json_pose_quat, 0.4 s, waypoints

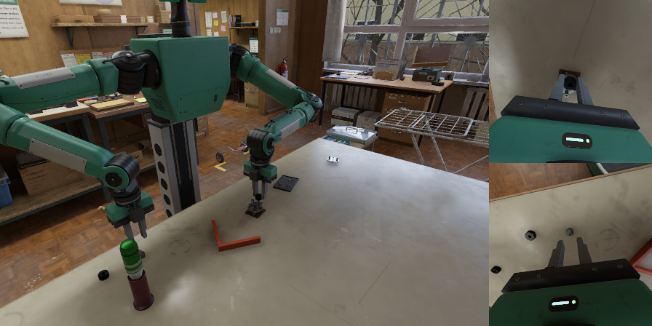R 376 -449 78, 1 0 -100, -1 100 0, 26. L 477 -33 62, 0 0 -100, 99 15 0, 25. Base. Camera 1014 -663 602, -62 64 -45, 72 69 -2
{"right": {"position": [0.376, -0.449, 0.078], "rotation": [0.003, -0.003, 1.000, -0.002], "gripper": 0.026}, "left": {"position": [0.477, -0.033, 0.062], "rotation": [0.000, 0.653, 0.758, -0.001], "gripper": 0.025}, "base": [0.000, 0.000, 0.000]}

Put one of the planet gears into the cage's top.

{"right": {"position": [0.377, -0.449, 0.078], "rotation": [0.003, -0.002, 1.000, -0.003]}, "left": {"position": [0.479, -0.035, 0.060], "rotation": [0.000, 0.652, 0.758, 0.001], "gripper": 0.000}}
